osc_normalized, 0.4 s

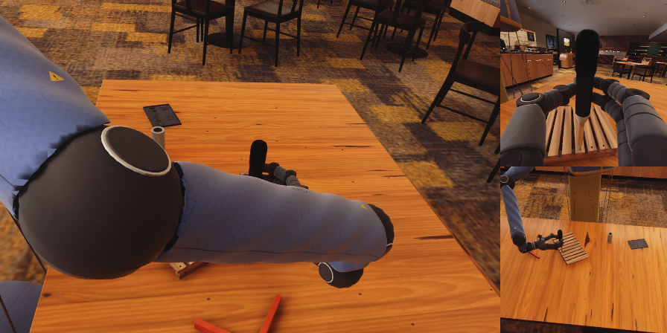R 666 -410 193, -6 100 1, 100 6 0, 21, tips 0 -22 175, 15 22 177, -15 22 177. Base. Camera 275 -962 708, 46 67 -58, 86 -50 10

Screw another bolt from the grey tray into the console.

[-0.014, 0.042, 0.064, -0.031, -0.004, -0.001, 0.92, 0.000, 0.000, 0.000, 0.000, 0.000, 0.000, 0.000, 0.000, 0.000, 0.000, 0.000, 0.001]
